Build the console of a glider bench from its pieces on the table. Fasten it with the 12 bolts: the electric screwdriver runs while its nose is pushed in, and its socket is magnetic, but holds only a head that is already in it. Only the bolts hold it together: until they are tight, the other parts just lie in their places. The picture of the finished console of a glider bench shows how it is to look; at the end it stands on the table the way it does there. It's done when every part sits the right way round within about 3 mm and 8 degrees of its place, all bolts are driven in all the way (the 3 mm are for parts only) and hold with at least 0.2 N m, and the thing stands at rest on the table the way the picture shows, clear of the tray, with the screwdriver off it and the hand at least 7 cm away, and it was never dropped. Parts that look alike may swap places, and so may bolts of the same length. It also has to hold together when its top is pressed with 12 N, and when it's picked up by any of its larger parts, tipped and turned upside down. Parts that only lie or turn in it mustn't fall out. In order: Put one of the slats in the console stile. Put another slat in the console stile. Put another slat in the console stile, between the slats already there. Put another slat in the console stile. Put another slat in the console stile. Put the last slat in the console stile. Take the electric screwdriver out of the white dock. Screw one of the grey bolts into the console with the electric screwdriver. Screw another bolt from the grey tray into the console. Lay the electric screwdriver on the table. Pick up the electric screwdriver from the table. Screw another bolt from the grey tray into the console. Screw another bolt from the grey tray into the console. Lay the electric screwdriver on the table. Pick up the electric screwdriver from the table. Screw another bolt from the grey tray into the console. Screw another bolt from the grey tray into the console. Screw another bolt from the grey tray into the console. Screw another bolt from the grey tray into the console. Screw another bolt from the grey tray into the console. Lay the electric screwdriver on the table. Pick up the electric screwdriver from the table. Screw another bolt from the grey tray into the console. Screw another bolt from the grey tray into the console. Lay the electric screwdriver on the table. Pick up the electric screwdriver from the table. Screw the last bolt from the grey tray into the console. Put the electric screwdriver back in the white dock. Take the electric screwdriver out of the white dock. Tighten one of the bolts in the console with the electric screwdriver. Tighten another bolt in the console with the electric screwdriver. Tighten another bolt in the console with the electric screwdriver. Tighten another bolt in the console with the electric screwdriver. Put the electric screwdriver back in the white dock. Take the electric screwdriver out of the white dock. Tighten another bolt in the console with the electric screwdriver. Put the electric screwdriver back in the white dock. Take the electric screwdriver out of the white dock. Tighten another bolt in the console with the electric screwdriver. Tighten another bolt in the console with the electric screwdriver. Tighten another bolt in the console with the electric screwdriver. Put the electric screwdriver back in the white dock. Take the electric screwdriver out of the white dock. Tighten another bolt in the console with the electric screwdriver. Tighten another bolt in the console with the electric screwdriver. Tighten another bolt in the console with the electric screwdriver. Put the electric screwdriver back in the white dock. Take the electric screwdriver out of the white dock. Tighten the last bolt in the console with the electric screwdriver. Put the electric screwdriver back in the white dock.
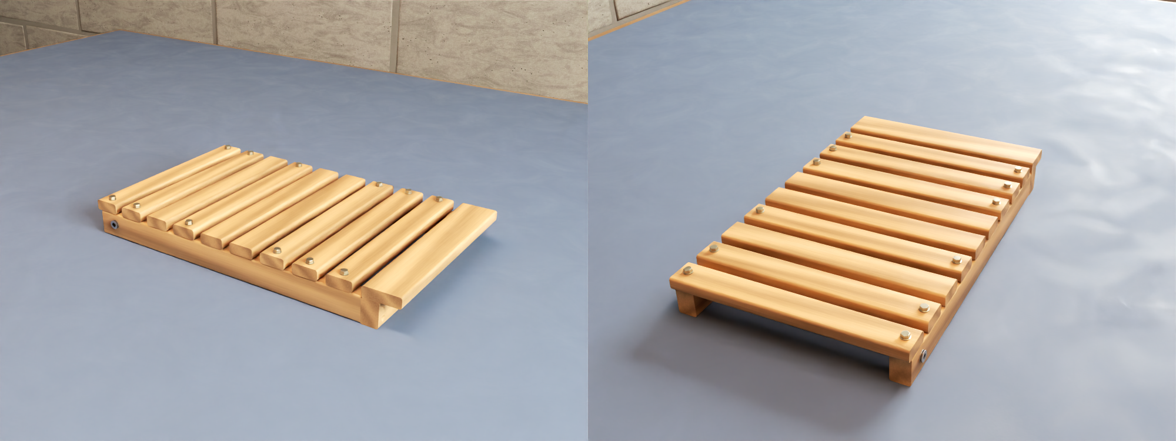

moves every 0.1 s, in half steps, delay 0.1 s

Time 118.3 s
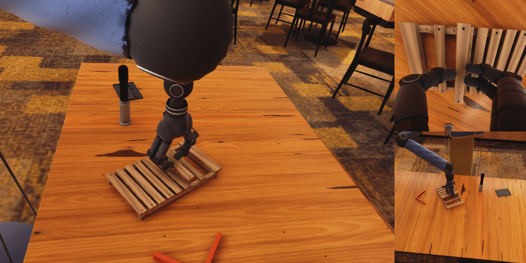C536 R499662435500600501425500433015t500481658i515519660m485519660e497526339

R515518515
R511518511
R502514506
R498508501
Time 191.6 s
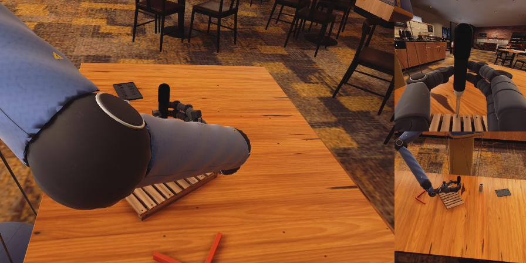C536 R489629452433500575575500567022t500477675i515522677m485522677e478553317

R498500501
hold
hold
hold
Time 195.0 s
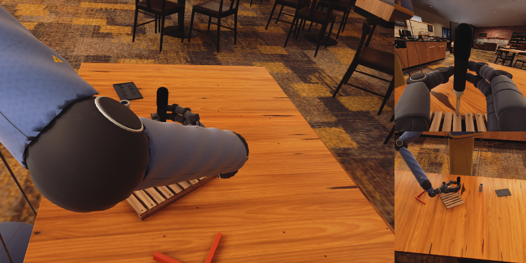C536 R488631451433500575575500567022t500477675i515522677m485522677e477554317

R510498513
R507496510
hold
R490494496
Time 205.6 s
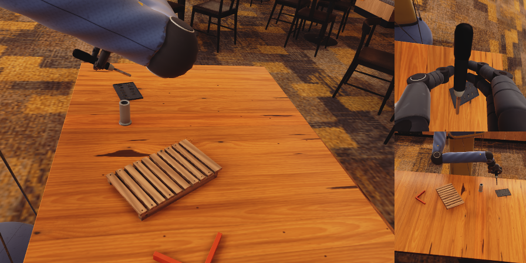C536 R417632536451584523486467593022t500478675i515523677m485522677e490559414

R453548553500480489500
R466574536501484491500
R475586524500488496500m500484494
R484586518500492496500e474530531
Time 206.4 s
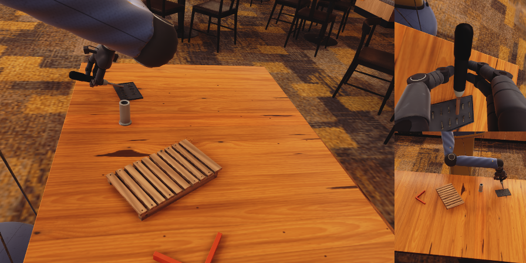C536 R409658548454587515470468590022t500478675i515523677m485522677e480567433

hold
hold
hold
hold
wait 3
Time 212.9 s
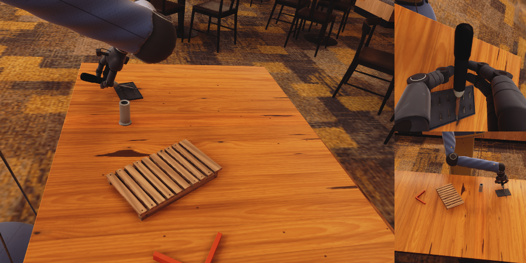C536 R418661553452587515470468590022t500478675i515523677m485522677e480566436

hold
hold
R496496500
R492494497
R483492492503500501500
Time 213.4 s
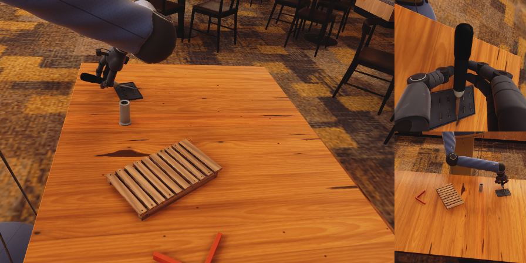C536 R418661553452587515470468590022t500478675i515523677m485522677e480566436

R472490486508502503500
R471490484511506506500e506520452
R479492487513506505500
R486494493510504504500
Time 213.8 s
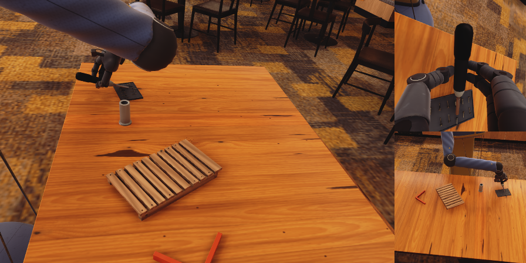C536 R413659550451584521474462589022t500478675i515523677m485522677e481570427

hold
R498496501
R498496501501500502500
hold
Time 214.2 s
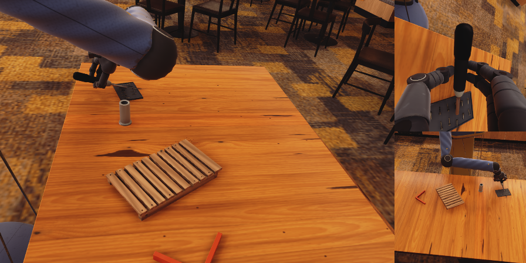C536 R412659549450583525475459588022t500478675i515523677m485522677e481571424

hold
hold
hold
hold
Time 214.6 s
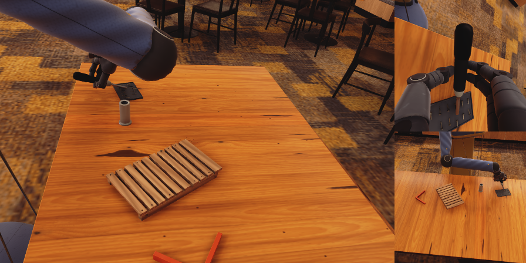C536 R412659549449582525475458588022t500478675i515523677m485522677e481572424

hold
hold
hold
hold
hold
hold
hold
hold
hold
hold
hold
hold
Rm500485495
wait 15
R501496502
R510496509499502498500
R517496514
R519502514500502500500
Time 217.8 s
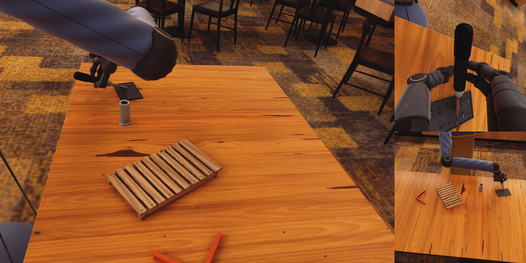C536 R413659550450583525476459588022t500478675i515523677m485522677e481571425

R515506509
R508504503
hold
R498496501
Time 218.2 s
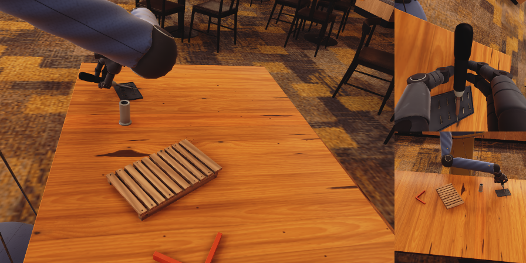C536 R417660552449582525477459588022t500478675i515523677m485522677e481571426

hold
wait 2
R499498503
R502496504
R503498503
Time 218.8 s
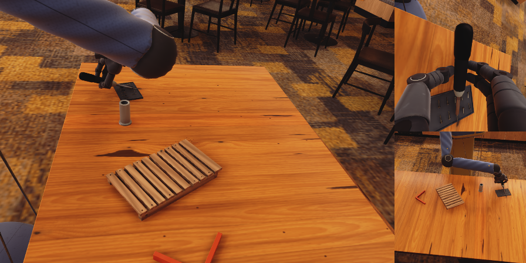C536 R417661552450583526477459588022t500478675i515523677m485522677e481571426

R501500502
R500502500
R501498502
hold
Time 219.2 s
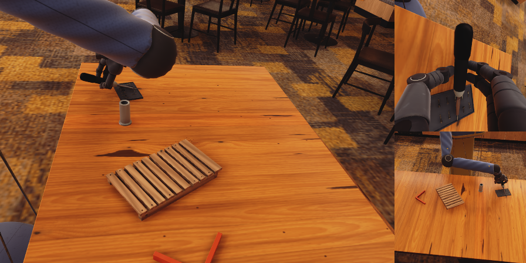C536 R418661553450583526477459588022t500478675i515523677m485522677e480571426

hold
hold
hold
hold
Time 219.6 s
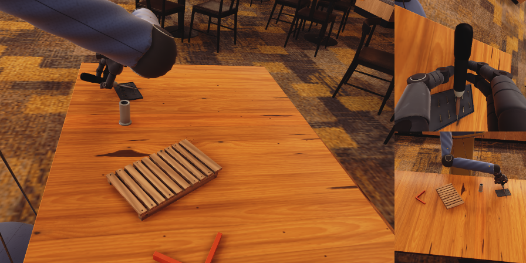C536 R418661553450583526477459588022t500478675i515523677m485522677e480571426

hold
hold
hold
hold
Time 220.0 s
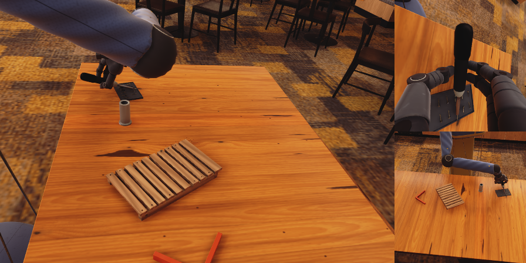C536 R418661553450583526477459588022t500478675i515523677m485522677e480571426

R501498502
hold
hold
hold
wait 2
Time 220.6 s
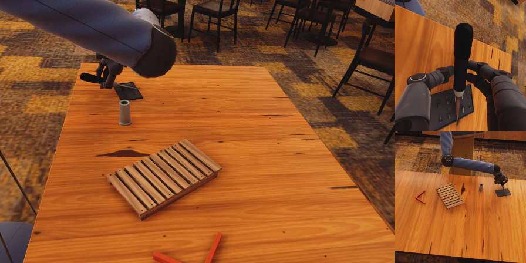C536 R418661553450583526477458588022t500478675i515523677m485522677e480571426

R497496499
R492494497
R482492493503502501500
R473490488508504503500
R471492484511504506500
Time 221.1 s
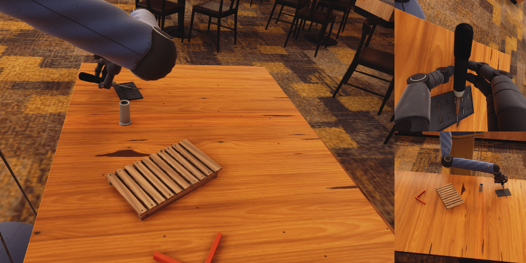C536 R415660551449581528478456587022t500478675i515523677m485522677e480573422

R479490487513506505500
R486492493510504504500
hold
hold
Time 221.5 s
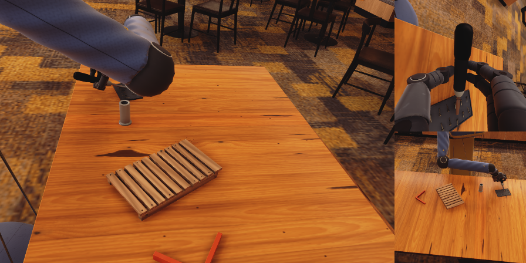C536 R412659550448578535482450584022t500478675i515523677m485522677e480577415

hold
hold
hold
hold
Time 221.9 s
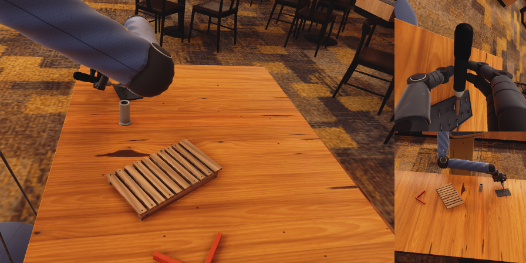C536 R412659550448578535482450584022t500478675i515523677m485522677e480577415

hold
hold
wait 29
R506496504
R517494510
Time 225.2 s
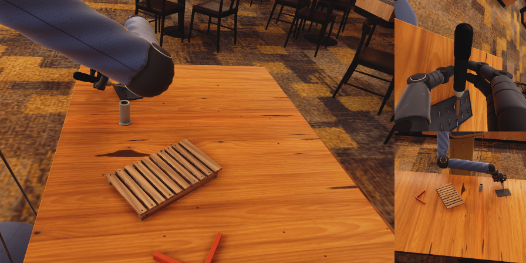C536 R412659550448577535482449584022t500478675i515523677m485522677e480577415

R522498510
R519506509
R511506506
hold
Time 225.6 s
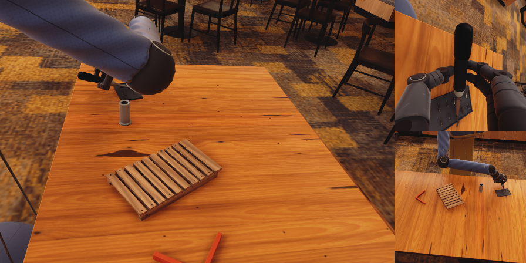C536 R417660552447577535482449584022t500478675i515523677m485522677e480576416

R498496501502502499500
hold
R497496499500500500500
hold
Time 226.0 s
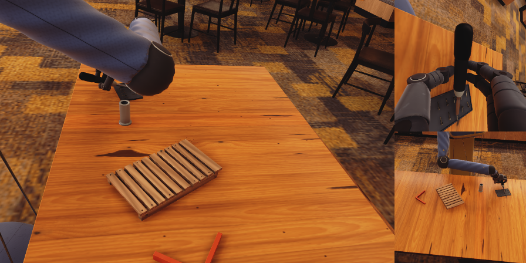C536 R417660552448577536483449584022t500478675i515523677m485522677e480577416

R498498501
R501498502
R503498501e504494505
R503500501
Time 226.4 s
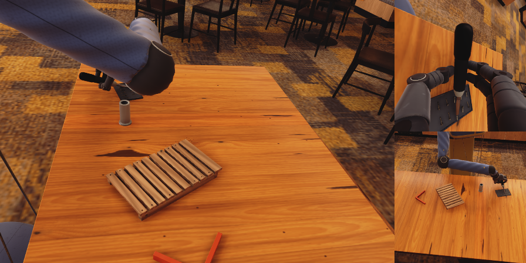C536 R417660552448577536483449584022t500478675i515523677m485522677e480577416

R503502501
hold
hold
R501496502
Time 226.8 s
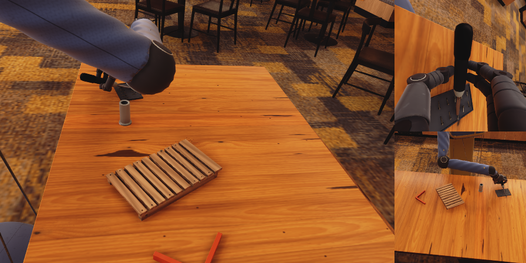C536 R418661552447577536483449584022t500478675i515523677m485522677e480576416

hold
hold
hold
hold
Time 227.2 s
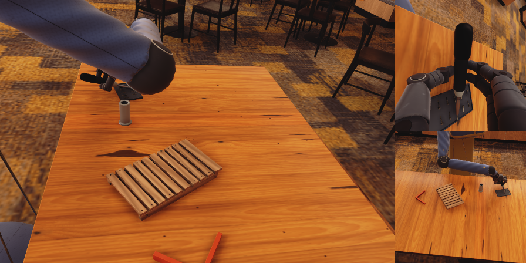C536 R418661552447577536483449584022t500478675i515522677m485522677e480576416

hold
R496496500
R490494496
R481492491505502502500
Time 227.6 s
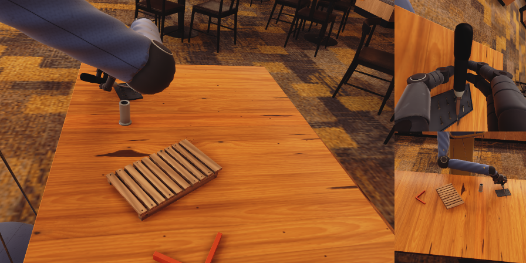C536 R418661552448577536483449584022t500478675i515523677m485522677e480576416

R472490486509504505500
R471490484511506506500
R480490489513506505500
R489494494509504505500
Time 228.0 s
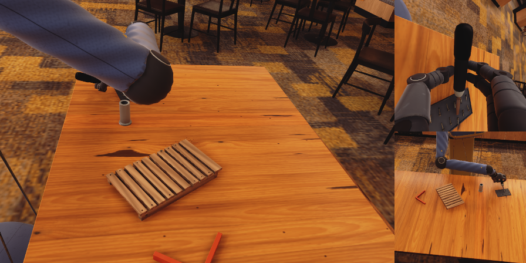C536 R413659550447573543487443581022t500478675i515522677m485522677e479582407

hold
hold
hold
hold
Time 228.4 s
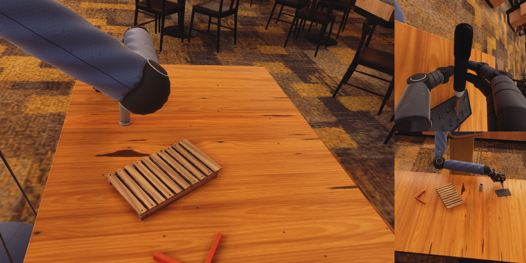C536 R412659549446571545489441580022t500478675i515522677m485522677e479583405

R497496499502500499500
hold
hold
hold
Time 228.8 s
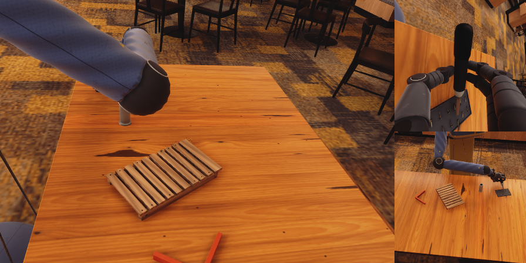C536 R412659549446571546489440579022t500478675i515522677m485522677e479583405

hold
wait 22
R502496504
R511494511
R520496516
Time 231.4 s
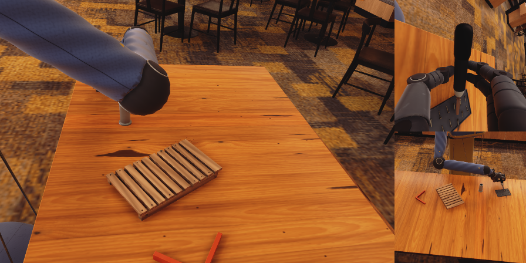C536 R413659550446571546489440579022t500478675i515522677m485522677e479582405

R521502513
R515506509
R506502504499502498500
R500498500
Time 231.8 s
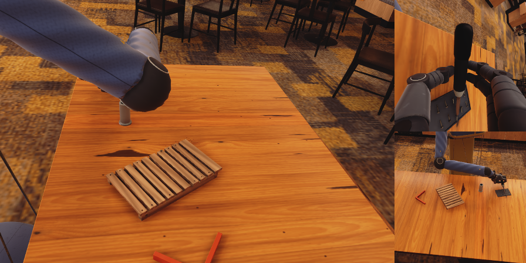C536 R417660552446571546489440580022t500478675i515522677m485522677e479582407

hold
hold
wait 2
R499496503
R501498502
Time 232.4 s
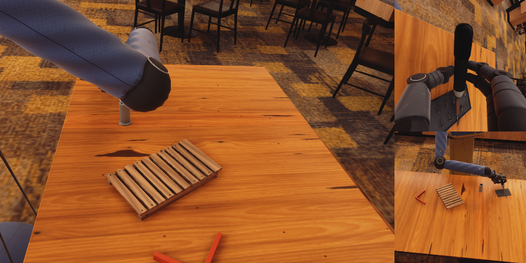C536 R417660552447571546489440580022t500478675i515522677m485522677e479582407

R503500501
R503502501
R501502502
R501500502e504494505
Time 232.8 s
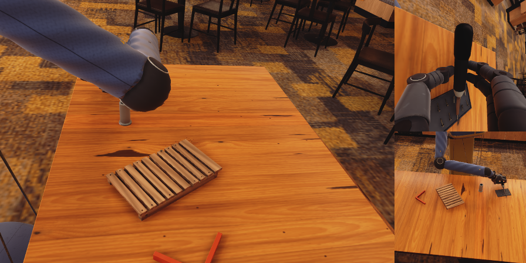C536 R418661553447571546489440580022t500478675i515522677m485522677e479582407

hold
R501496502500500500500
hold
hold
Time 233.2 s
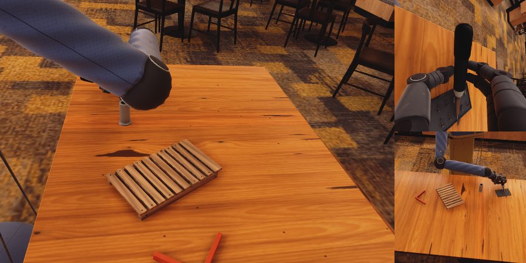C536 R418661553446571546489440580022t500478675i515522677m485522677e479581408

hold
hold
hold
hold
hold
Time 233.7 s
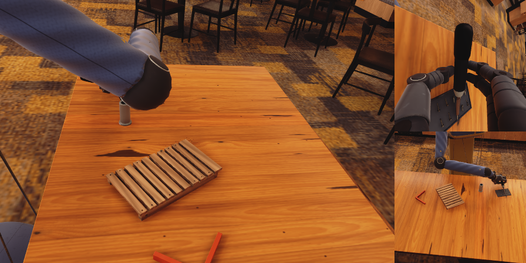C536 R418661553446571546489440580022t500478675i515522677m485522677e479581408

hold
hold
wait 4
R495494498
R490494496
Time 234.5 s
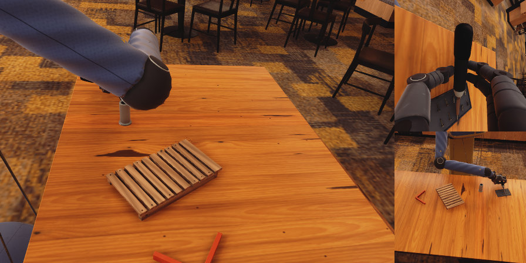C536 R418661553446571546489440580022t500478675i515522677m485522677e479581408

R481492491503502503500
R472490486509504505500
R472490486513506505500
R477492488513506505500
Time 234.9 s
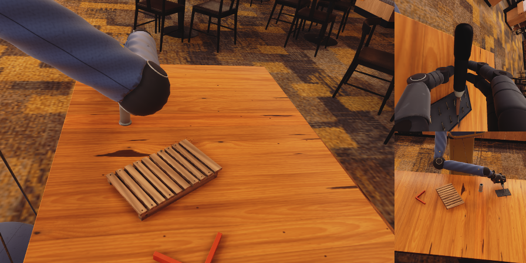C536 R414660551446568550492437577022t500478675i515522677m485522677e477586401

R487494495509504505500
hold
hold
R498496501
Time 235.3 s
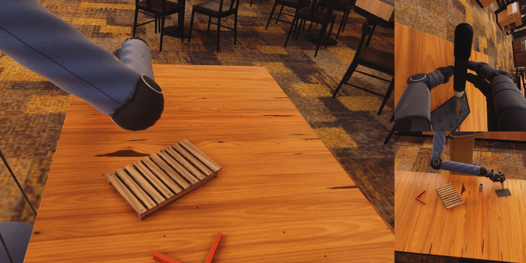C536 R412659550445564554496433574022t500478675i515522677m485522677e476588397

hold
hold
hold
hold
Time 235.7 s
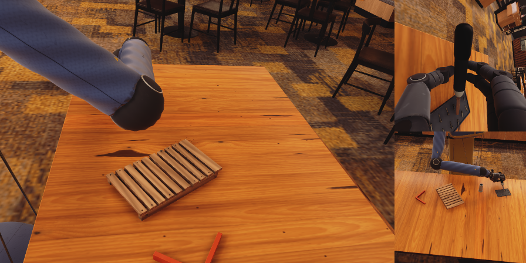C536 R412659550445563555496433574022t500478675i515522677m485522677e476588397

hold
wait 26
R508496503
R518496507502498499500
R521500508
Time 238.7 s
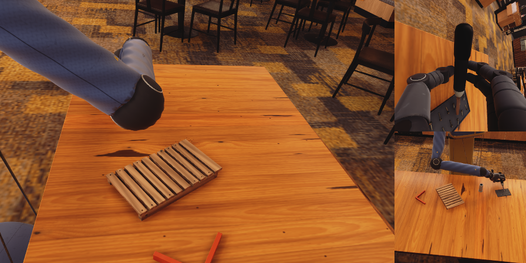C536 R414659550445563555495432574022t500478675i515522677m485522677e477587397

R519506509
R511504506
hold
R498498501
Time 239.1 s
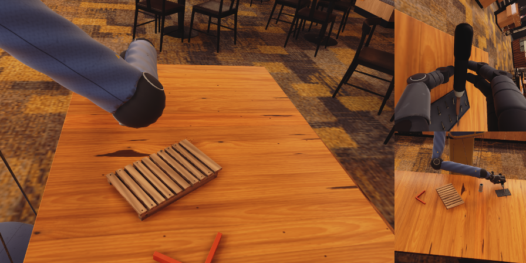C536 R417661552445563555495432573022t500478675i515522677m485522677e477587398

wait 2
R498496501
hold
R501496502
R503498503
R503502503
R503504501
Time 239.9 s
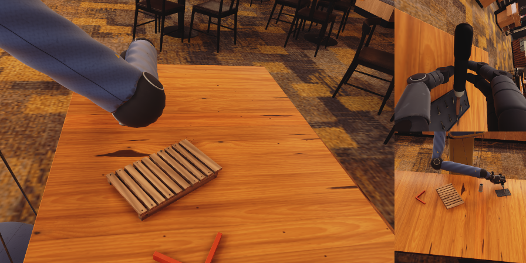C536 R418661552445563555495432573022t500478675i515522677m485522677e477587399

hold
R501496502
hold
hold
